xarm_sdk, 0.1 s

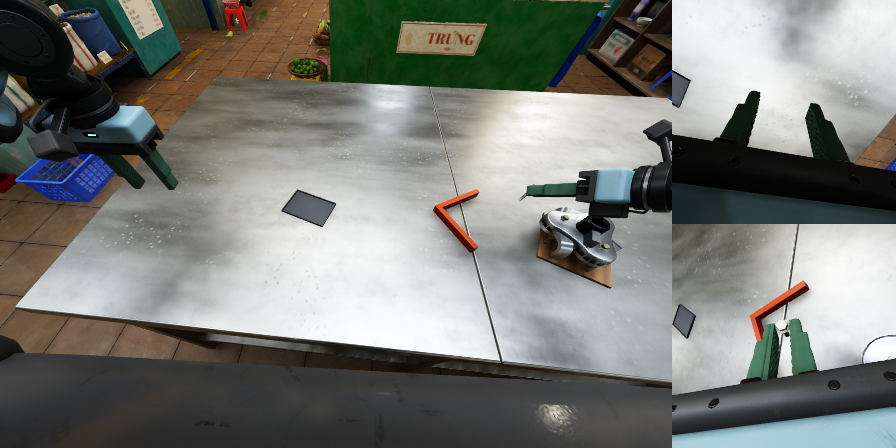R 542 -372 125, 57 47 -68, 28 -88 -38, 13. L 489 333 171, 1 0 -100, -1 100 0, 49. Base. Camera 211 3 458, 58 3 -82, 5 -100 0
right.set_servo_cartesian([541.7, -371.7, 124.7, -151.0, -39.1, -1.7])
right.set_gripper_position(104)
left.set_servo_cartesian([489.1, 333.0, 170.7, 180.0, 0.6, -179.5])
left.set_gripper_position(382)
base.move(0.0, 0.0, 0.0)

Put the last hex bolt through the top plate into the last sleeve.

right.set_servo_cartesian([535.9, -411.6, 127.2, -158.9, -45.6, 7.6])
right.set_gripper_position(0)
left.set_servo_cartesian([489.2, 332.9, 170.8, 180.0, 0.6, -179.5])
base.move(-0.1, -0.2, 0.0)
